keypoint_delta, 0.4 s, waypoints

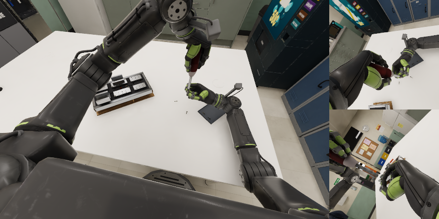R 93 412 366, -91 -19 -38, -39 0 92, 0, tips 19 41 106, 20 53 107, 7 45 63, -10 43 56, -22 42 51. L 103 278 375, -4 100 1, -81 -2 -59, 27, tips 16 -22 124, 24 -64 125, 6 -64 125, -10 -43 57, -22 -42 51. Base. Head 12 56. Camera 557, 0 83 56, 100 0 0

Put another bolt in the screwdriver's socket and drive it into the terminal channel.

R499500500501500499501500499t500504498i501496497m500500500r500500500l500500500 L501503500510501509487500492t501487497i499507498m499508497r500500499l501501501 B500500500
